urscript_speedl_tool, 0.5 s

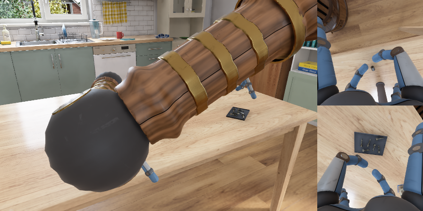R 404 395 1176, 0 100 0, -93 0 -38, 24, tips 0 -22 163, 144 0 159, 0 22 163, -144 0 160. L -138 478 624, 1 100 0, -49 0 -87, 24, tips 0 22 163, 146 0 157, 0 -22 163, -144 0 159. Base. Camera 524, 0 38 93, 100 0 0

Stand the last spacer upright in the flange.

speedl(in_tool([0.000, -0.001, 0.000, 0.00, 0.00, 0.00]), a=5) # right
rq_move(224) # right
set_thumb([0.000, 0.000, 0.000]) # right
set_index([0.000, 0.000, 0.000]) # right
set_middle([0.000, 0.000, 0.000]) # right
set_ring([0.000, 0.000, 0.000]) # right
speedl(in_tool([-0.110, -0.060, 0.006, -0.01, 0.00, -0.02]), a=5) # left
rq_move(224) # left
set_thumb([0.000, 0.000, 0.000]) # left
set_index([0.000, 0.000, 0.000]) # left
set_middle([0.000, 0.000, 0.000]) # left
set_ring([0.000, 0.000, 0.000]) # left
set_base([0.000, 0.000, 0.000])
